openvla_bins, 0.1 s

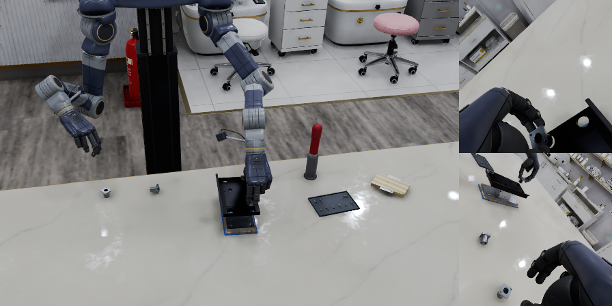R -457 -9 1729, 12 87 47, 77 22 -60, 30, tips 15 24 125, 24 70 126, 6 69 126, -10 41 66, -21 39 59. L 65 134 1597, -3 81 59, -12 -59 80, 21, tips 15 -28 124, 24 -64 125, 6 -64 125, -10 -43 56, -22 -42 51. Base. Camera 1149, 2 -82 -57

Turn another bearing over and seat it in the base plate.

128 128 128 128 128 128 80 128 128 128 128 128 128 128 128 128 128 128 128 128 128 128 129 131 129 128 129 128 19 128 128 128 128 128 128 128 128 128 128 128 128 128 128 128 128 128 128
